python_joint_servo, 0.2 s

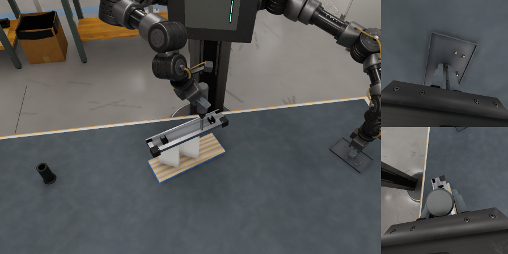R joints 112 7 -103 66 -69 51 40, 562 3 349, -26 45 -85, 87 50 0, 37. L joints 73 62 -94 59 -69 3 -46, 479 629 15, 1 0 -100, 72 -70 0, 9. Torso joints 718. Base. Camera 1267 30 1099, -62 -6 -78, -10 99 1
right.servo_j([1.954, 0.123, -1.797, 1.151, -1.200, 0.882, 0.698])
right.gripper.move(0.037)
left.servo_j([1.271, 1.089, -1.648, 1.037, -1.200, 0.052, -0.808])
left.gripper.move(0.009)
torso.move(0.718)
base.move(0.000, 0.000, 0.000)

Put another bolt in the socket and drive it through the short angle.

right.servo_j([1.957, 0.118, -1.793, 1.158, -1.202, 0.872, 0.706])
right.gripper.move(0.027)
left.servo_j([1.267, 1.086, -1.650, 1.030, -1.195, 0.055, -0.811])
